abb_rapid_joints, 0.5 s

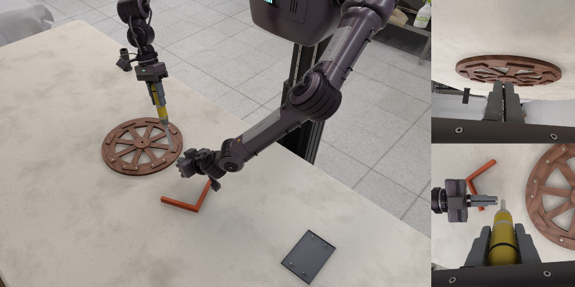R joints 49 70 -65 112 -61 -2 122, 438 -220 1023, 14 41 -90, 6 -91 -41, 29. L joints 60 10 -126 55 4 28 -120, 458 -104 841, -5 -81 -58, 100 -6 0, 2. Torso joints 895. Base. Camera 950 569 1739, -50 -51 -70, -71 70 -1
T_ROB_R: MoveAbsJ [49.5,70.1,-65.0,111.5,-60.7,-1.6,122.0], vmax, fine, tool0;
T_ROB_R: g_MoveTo 29.4;
T_ROB_L: MoveAbsJ [59.6,9.5,-125.7,54.8,4.4,28.5,-119.9], vmax, fine, tool0;
T_ROB_L: g_MoveTo 1.7;
Set_torso [894.5];
Set_base [0.0,0.0,0.0];

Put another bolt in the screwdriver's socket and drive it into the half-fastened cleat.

T_ROB_R: MoveAbsJ [48.0,68.5,-65.8,111.5,-59.1,-3.6,122.5], vmax, fine, tool0;
T_ROB_R: g_MoveTo 0.1;
T_ROB_L: MoveAbsJ [58.1,6.7,-126.6,50.4,7.3,30.4,-124.1], vmax, fine, tool0;
T_ROB_L: g_MoveTo 0.3;
Set_base [0.1,0.1,0.0];
